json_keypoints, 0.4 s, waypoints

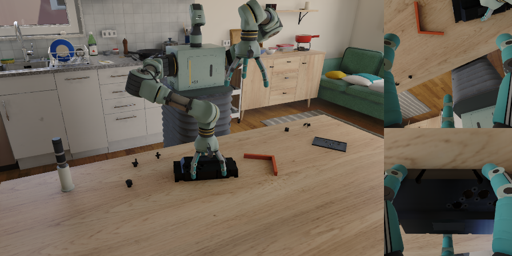R 549 -198 33, 1 1 -100, -73 -68 -1, 135, tips 0 -73 149, 60 29 151, -76 43 144. L 518 -19 361, 0 0 -100, 0 -100 0, 142, tips 0 82 147, 71 -41 147, -71 -41 147. Base. Camera 1374 -624 625, -83 37 -41, 41 91 -1
{"right": {"points": [548.6, -198.8, 153.1, 606.1, -145.4, 33.8, 492.8, -250.9, 32.5], "thumb": [0.0, -73.3, 149.1], "index": [59.5, 28.6, 150.9], "middle": [-75.8, 42.8, 143.6]}, "left": {"points": [518.6, -19.0, 481.3, 518.3, -100.0, 361.2, 518.2, 62.1, 361.4], "thumb": [0.0, 82.0, 146.6], "index": [71.1, -41.0, 146.5], "middle": [-71.1, -41.0, 146.5]}, "base": [0.0, 0.0, 0.000]}

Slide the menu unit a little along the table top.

{"right": {"points": [536.1, -199.0, 150.6, 586.5, -151.8, 30.7, 485.5, -245.2, 30.4], "thumb": [0.0, -58.1, 152.2], "index": [38.1, 24.9, 153.2], "middle": [-43.8, 24.6, 152.6]}, "left": {"points": [518.5, -19.1, 481.3, 518.2, -100.1, 361.2, 518.1, 62.0, 361.4]}, "base": [0.1, 0.0, 0.000]}
